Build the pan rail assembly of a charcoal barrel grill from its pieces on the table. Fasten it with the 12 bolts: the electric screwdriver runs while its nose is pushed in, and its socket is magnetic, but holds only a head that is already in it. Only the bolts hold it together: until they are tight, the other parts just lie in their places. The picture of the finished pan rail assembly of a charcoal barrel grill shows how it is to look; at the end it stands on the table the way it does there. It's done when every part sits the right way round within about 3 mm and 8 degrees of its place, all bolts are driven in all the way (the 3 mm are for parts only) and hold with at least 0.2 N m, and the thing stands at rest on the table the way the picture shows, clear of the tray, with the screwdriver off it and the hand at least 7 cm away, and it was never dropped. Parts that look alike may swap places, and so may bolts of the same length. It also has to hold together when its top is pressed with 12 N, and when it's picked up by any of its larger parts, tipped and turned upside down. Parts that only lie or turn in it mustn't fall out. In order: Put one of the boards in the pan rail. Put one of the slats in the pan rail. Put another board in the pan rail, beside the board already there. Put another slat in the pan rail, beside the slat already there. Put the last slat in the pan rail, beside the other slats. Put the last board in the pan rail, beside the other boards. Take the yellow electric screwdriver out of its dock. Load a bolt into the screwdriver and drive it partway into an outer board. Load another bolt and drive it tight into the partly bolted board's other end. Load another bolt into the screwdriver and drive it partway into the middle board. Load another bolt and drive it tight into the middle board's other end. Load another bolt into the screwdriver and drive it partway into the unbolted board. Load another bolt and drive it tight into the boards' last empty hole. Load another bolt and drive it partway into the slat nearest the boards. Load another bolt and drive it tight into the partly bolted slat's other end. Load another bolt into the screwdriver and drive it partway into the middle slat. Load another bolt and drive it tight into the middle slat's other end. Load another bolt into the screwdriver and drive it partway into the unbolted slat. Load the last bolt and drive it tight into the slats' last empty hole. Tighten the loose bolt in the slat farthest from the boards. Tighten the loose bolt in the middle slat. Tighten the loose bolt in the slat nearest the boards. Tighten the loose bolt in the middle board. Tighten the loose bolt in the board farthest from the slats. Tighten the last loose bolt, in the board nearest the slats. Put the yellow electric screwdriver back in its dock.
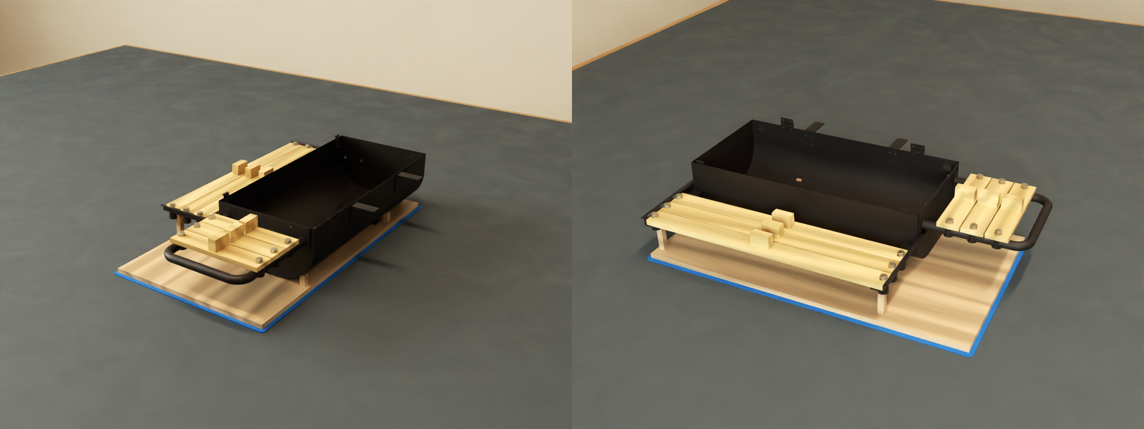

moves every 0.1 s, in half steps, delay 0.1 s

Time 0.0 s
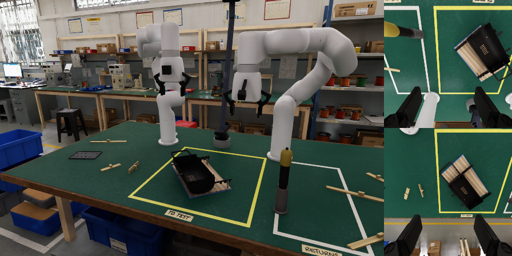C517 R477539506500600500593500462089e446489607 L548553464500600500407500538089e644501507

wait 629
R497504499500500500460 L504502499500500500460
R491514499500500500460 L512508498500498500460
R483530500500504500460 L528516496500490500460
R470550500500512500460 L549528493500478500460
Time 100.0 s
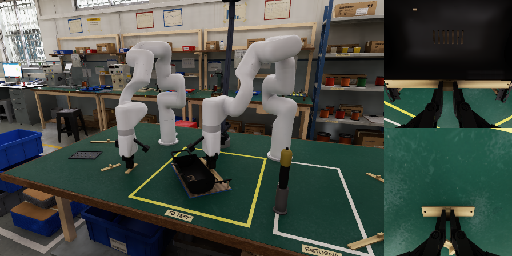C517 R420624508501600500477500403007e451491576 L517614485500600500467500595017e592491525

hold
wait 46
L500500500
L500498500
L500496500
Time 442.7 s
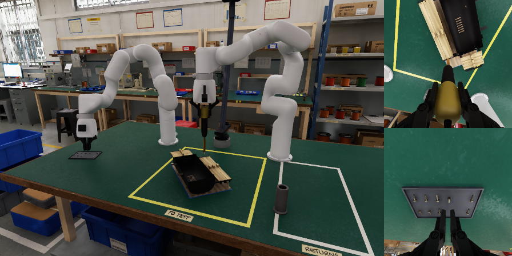C517 R351618550498597474600500493008e430494587 L512564513500600500400500504035e613488544

hold
hold
hold
hold
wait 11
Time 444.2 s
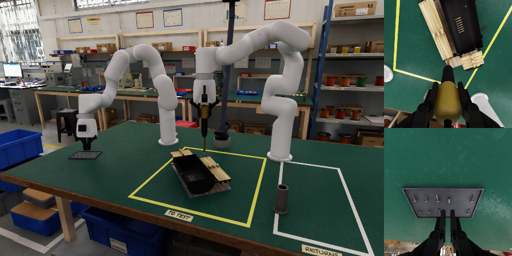C517 R351618550498597474600500493008e430494587 L512564513500600500400500504035e613488544

hold
hold
hold
hold
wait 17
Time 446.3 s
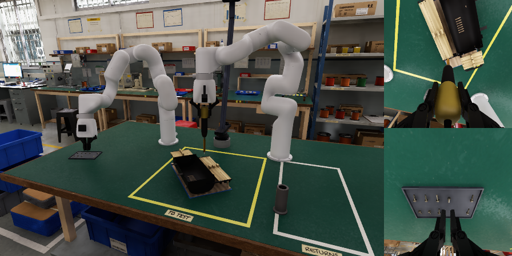C517 R351618550498597474600500493008e430494587 L512564513500600500400500504035e613488544

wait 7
R500506500500502500500 L500502500
R502514499 L500508500
R504522501 L500514500
R503522501500502500500 L500514500
R501520502 L500510500
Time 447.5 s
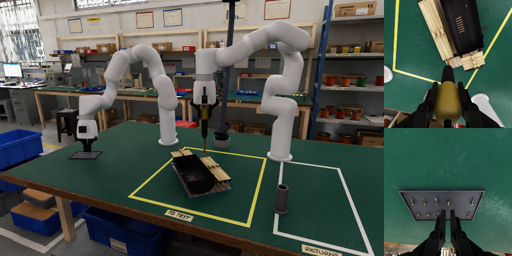C517 R351621550498597474600500492008e428495587 L511566513500600500400500504035e612488544

R500516500 L502508499
R500508500
hold
hold
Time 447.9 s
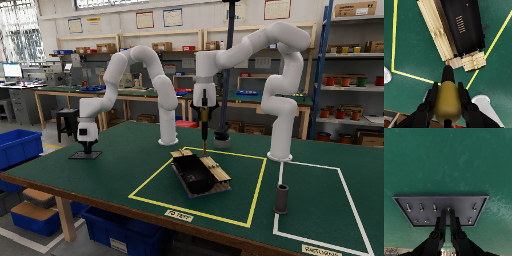C517 R352623551498597474600500491008e426496586 L512568513500600501400500504035e612488544

hold
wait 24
L500498500498500501500
L501498502
hold
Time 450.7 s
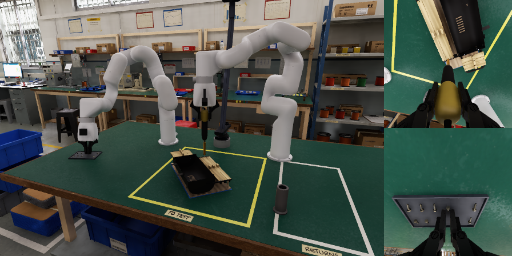C517 R352623551498597474600500491008e427495586 L512567513500600500400500504035e613488544

hold
hold
hold
hold
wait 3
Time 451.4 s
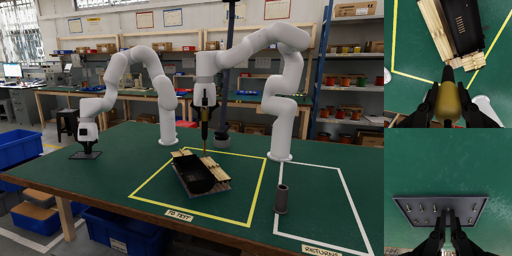C517 R352623551498597474600500491008e427495586 L512567513500600500400500504035e613488544

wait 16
L498504501
L498508501
L501508502
L503506501
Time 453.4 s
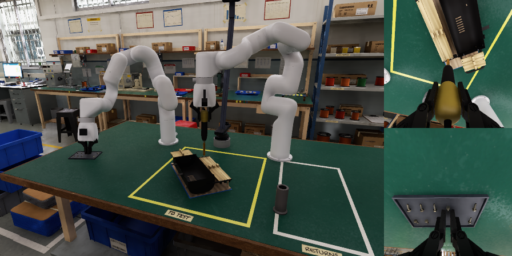C517 R352623551498597474600500491008e427495586 L511568513499600500400499504035e612488544

hold
hold
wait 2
Le500498489
hold
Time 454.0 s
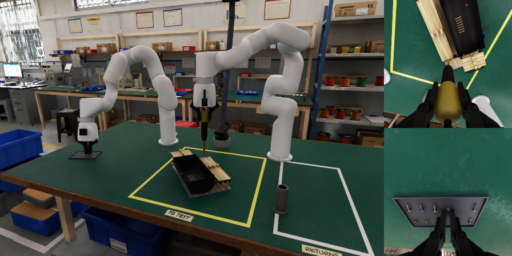C517 R352623551498597474600500491008e427495586 L511568513499600499400499504035e613488544

hold
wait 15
L503504501
L502498499
L502494499
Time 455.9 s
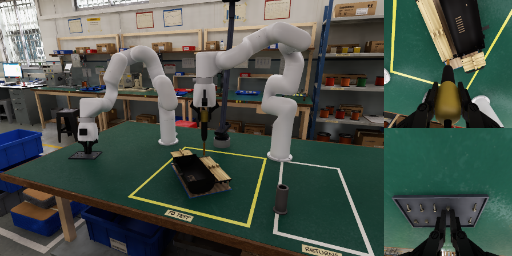C517 R352623551498597474600500491008e427495586 L512568513499600500400499504035e613488543

L500494500
L501492502
L501496502
hold
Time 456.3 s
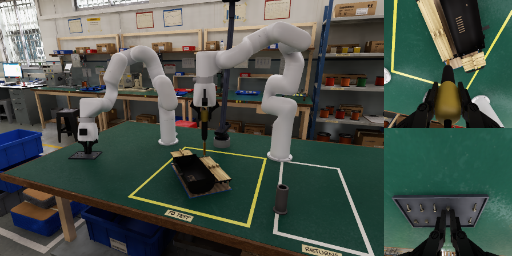C517 R352623551498597474600500491008e427495586 L512568513499600500400499504035e613488543

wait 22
L499498498
hold
hold
hold
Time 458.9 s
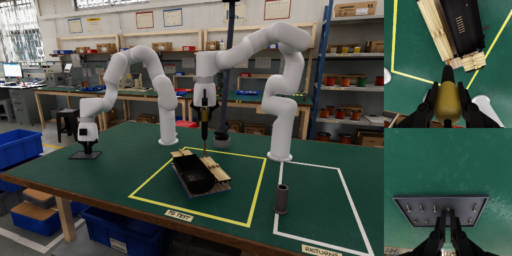C517 R352623551498597474600500491008e427495586 L512568513500600500400500504035e613488543

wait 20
L500502500
L500506500
L501508502
L501506502
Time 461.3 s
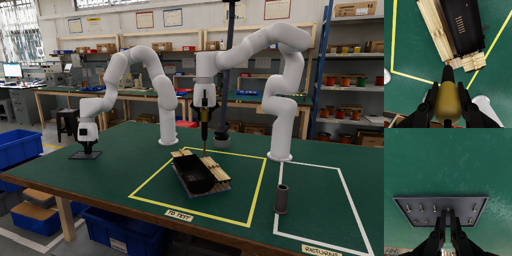C517 R352623551498597474600500491008e427495586 L512568513499600500400499504035e613488543

hold
hold
L503506501500500500500
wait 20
L502502499
L500498500
L500490500
L500480500
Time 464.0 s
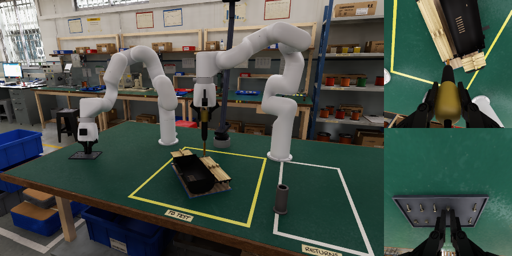C517 R352623551498597474600500491008e427495586 L512568513500600499400500504035e613488543

L497476499502500499500
L497482497
L499494498501500497500
hold
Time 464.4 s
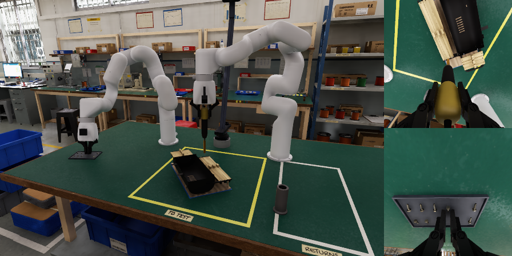C517 R352623551498597474600500491008e427495586 L511565513500600500400500504035e613488543

hold
hold
hold
hold
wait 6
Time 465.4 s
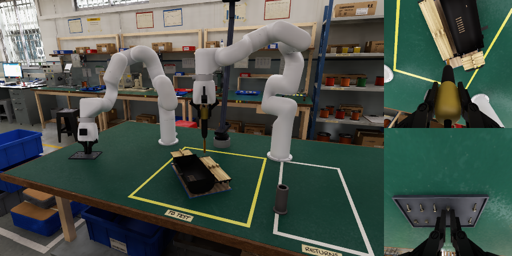C517 R352623551498597474600500491008e427495586 L511565513501600500400501504035e613488543

hold
hold
hold
hold
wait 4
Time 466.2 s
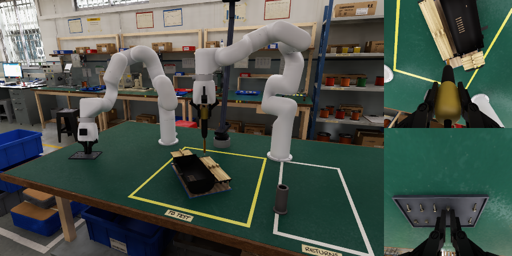C517 R352623551498597474600500491008e427495586 L511565513501600500400501504035e613488543

hold
hold
hold
hold
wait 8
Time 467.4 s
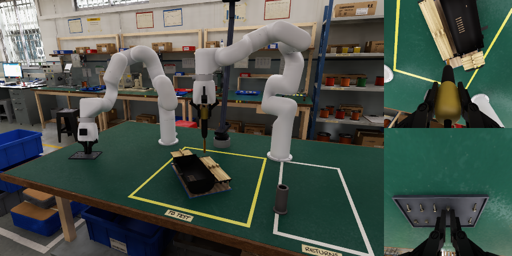C517 R352623551498597474600500491008e427495586 L511565513501600500400501504035e613488543

hold
hold
hold
hold
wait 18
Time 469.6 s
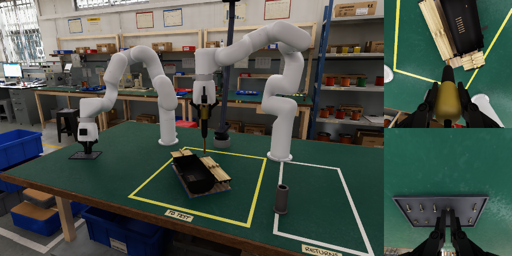C517 R352623551498597474600500491008e427495586 L511565513501600500400501504035e613488543

hold
hold
hold
hold
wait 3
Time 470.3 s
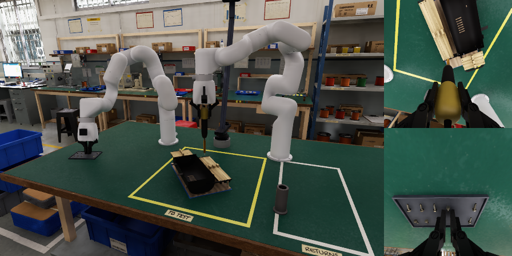C517 R352623551498597474600500491008e427495586 L511565513501600500400501504035e613488543

hold
hold
hold
hold
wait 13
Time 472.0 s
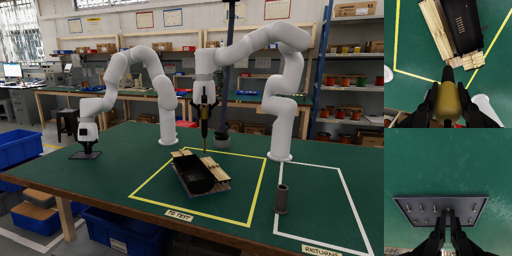C517 R352623551498597474600500491008e427495586 L511565513501600500400501504035e613488543

hold
hold
hold
hold
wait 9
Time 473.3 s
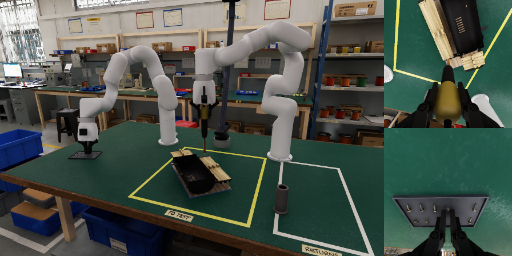C517 R352623551498597474600500491008e427495586 L511565513501600500400501504035e613488543

hold
hold
hold
hold
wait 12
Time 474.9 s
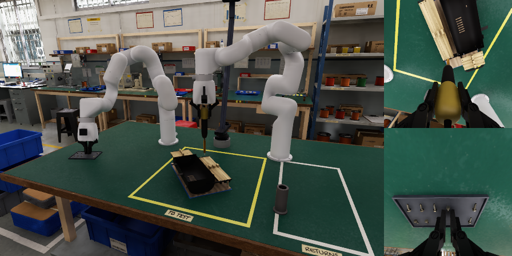C517 R352623551498597474600500491008e427495586 L511565513501600500400501504035e613488543

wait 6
L500502500
L500506500
L500510500
L500510500
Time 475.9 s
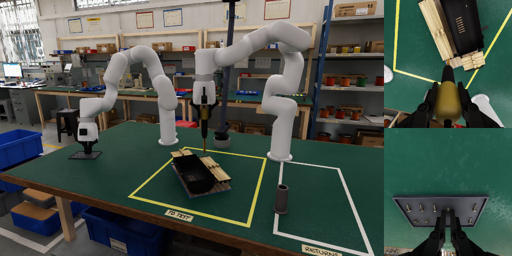C517 R352623551498597474600500491008e427495586 L511566513501600500400501504035e612488543

L500508500
hold
L500500500
hold
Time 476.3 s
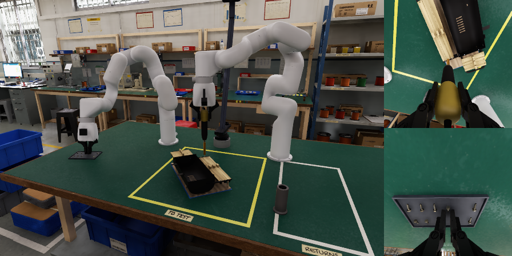C517 R352623551498597474600500491008e427495586 L511568513501600500400501504035e612488542

hold
hold
Le504500492
hold
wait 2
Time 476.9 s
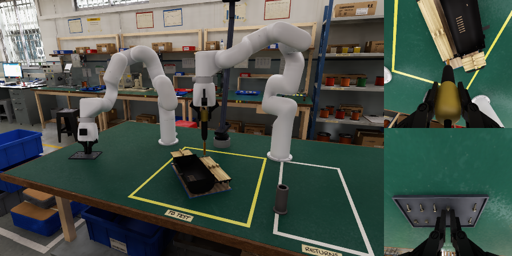C517 R352623551498597474600500491008e427495586 L511568513501600500400501504035e613488541

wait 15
L500500500
L500504500
L500508500
L500508500
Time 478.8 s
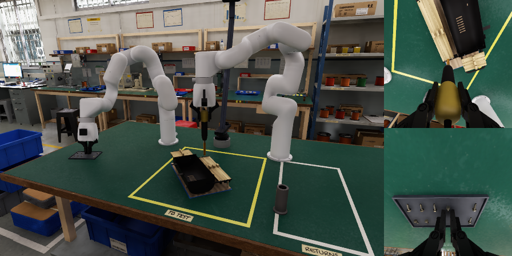C517 R352623551498597474600500491008e427495586 L511569513501600500400501504035e612488541

hold
hold
hold
hold
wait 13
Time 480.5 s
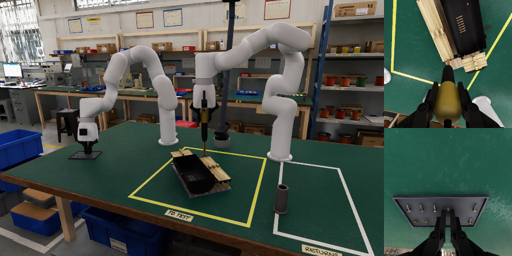C517 R352623551498597474600500491008e427495586 L511569513501600500400501504035e612488541

hold
hold
hold
hold
hold
L498498501
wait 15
L498498501
hold
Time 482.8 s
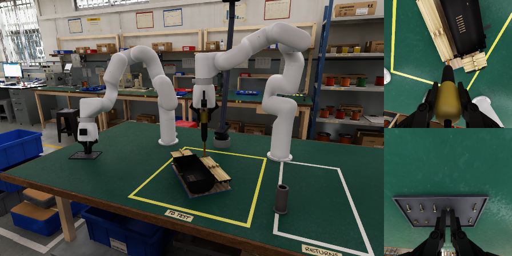C517 R352623551498597474600500491008e427495586 L511569513501600500400501504035e612488541

hold
hold
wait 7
L498498501499500498500
hold
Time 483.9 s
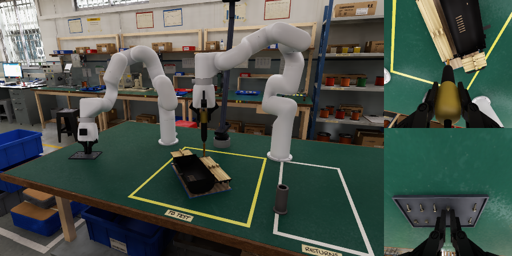C517 R352623551498597474600500491008e427495586 L511569513501600500400501504035e612488541

hold
hold
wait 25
R499502498 L500500500
R499504498
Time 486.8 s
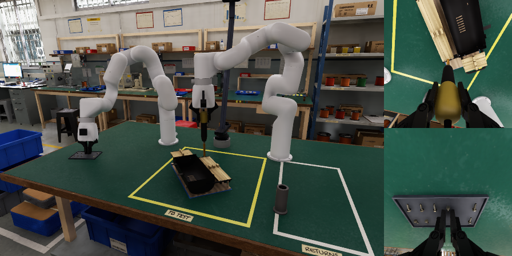C517 R351623550498597474600500491008e426496586 L511569513501600500400501504035e611488541

R499506498 L500502500
R500506500 L500502500
R500506500 L500502500
L500502500
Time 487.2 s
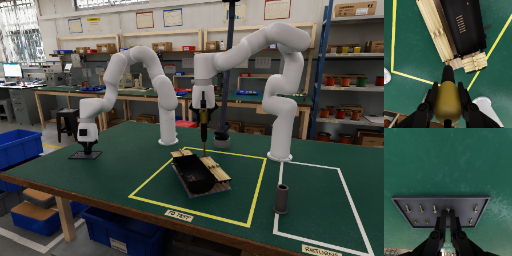C517 R351624550498597474600500491008e426496586 L511570513502600500400502504035e611488541

hold
R502504499500500500495
hold
R502502499
hold
L500500500
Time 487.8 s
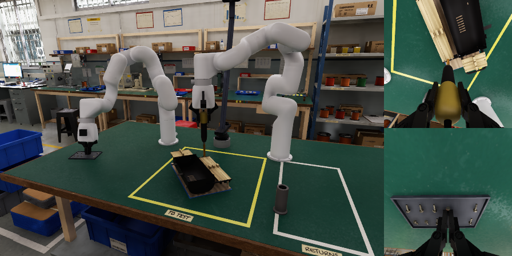C517 R351624550498597474600500491002e426496586 L511570513502600500400502504035e611488541

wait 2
R500504500
hold
L500498500
hold
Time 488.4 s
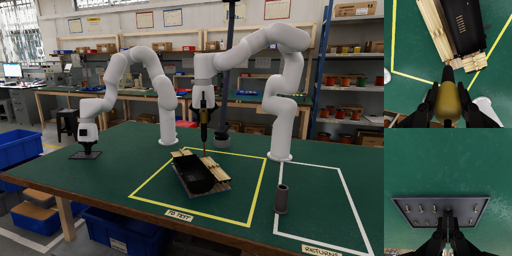C517 R351624550498597474600500491002e426496586 L511570513501600500400501504035e611488541

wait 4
Re509502471
R501502502
hold
R499502503
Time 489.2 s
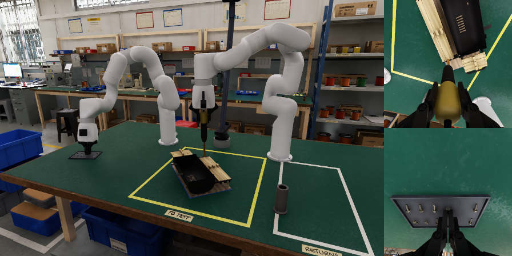C517 R351624551498597474600500491002e427496582 L511570513501600500400501504035e611488541

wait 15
L500500500
hold
L500502500
hold
hold
hold
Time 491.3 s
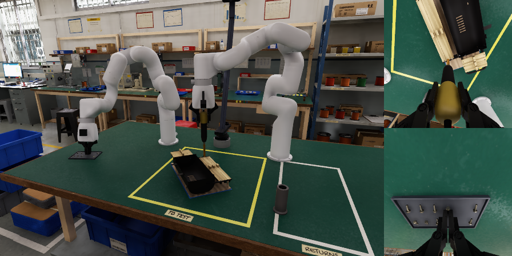C517 R351624550498597474600500491002e427496582 L511570513501600500400501504035e611488541

hold
hold
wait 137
R502498499 L500504500
R502490499 L500506500
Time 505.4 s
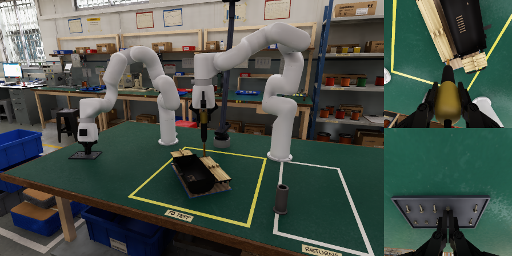C517 R352624550498597474600500491002e427496582 L511570513501600500400501504035e611488541

R509478497500498500500 L500508500
R521468494500492500500 L502510499
R542472492500474500500 L502510499
R552482492500450500500
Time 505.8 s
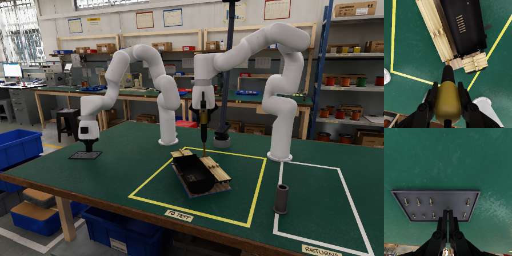C517 R358618549501597474600500504002e433493585 L511571513501600500400501504035e611488540

R557492492500430500500
R549496493500424500500
R543496495500420500500 L500508500
R537496497500420500500
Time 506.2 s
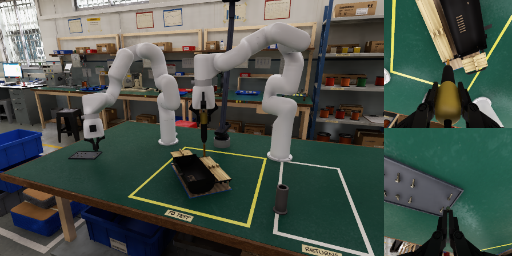C517 R366617548512597477587501549002e436492586 L511571513501600500400501504035e611488540

R537498497501420497500
R537496497501420497500
R537498495499420498500
R535498496500420500500
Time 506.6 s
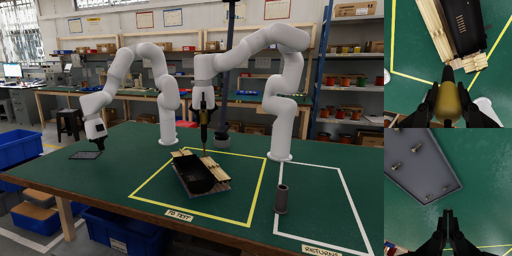C517 R374617548523597488546500589002e437492586 L511571513502600500400502504035e611488540

R534498494500420500500
R537498495500420500500
R537498497500418500500 L502506499
R537498497502420499500
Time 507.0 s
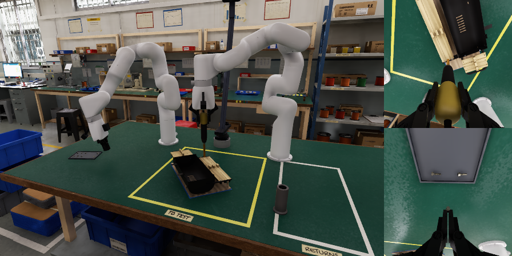C517 R381616547525597501491501600002e439491586 L511571513502600500400502504035e611488540

R537498495502420499500
R535498498502420499500
R535496496500420500500 L500502500
R535498498500420500500 L500496500
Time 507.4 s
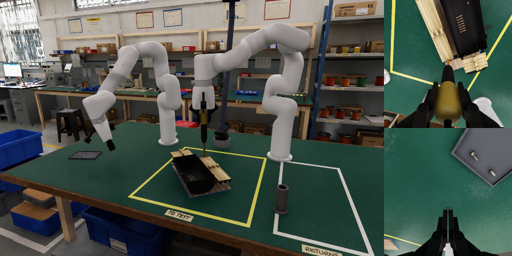C517 R388616546520597516439500579002e442490586 L511571513501600500400501504035e611488540

R537498497500420500500 L500486500
R535498498500420500500 L501478497
R532496495500422500500 L499472496
R532498495502422499500 L497478492
